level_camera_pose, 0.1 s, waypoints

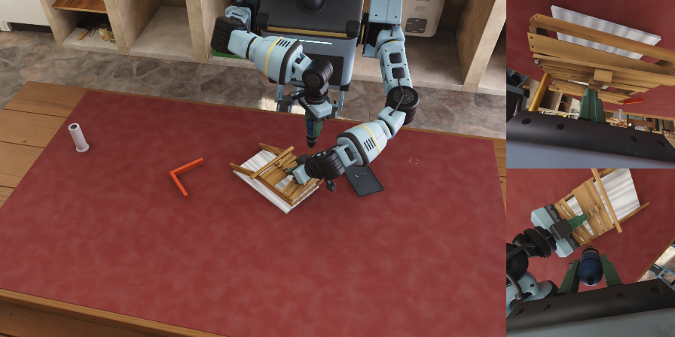R 156 985 1064, 0 100 0, -45 0 89, 36. L 93 1139 1025, -49 70 53, -73 0 -68, 0. Base. Camera 1241, -2 74 67, 100 3 0
R539746516500600500455500589036 L523785506451570553427500432000 B500500500

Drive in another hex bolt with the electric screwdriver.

R539747516500600500455500589026 L522785507452570553427501432000
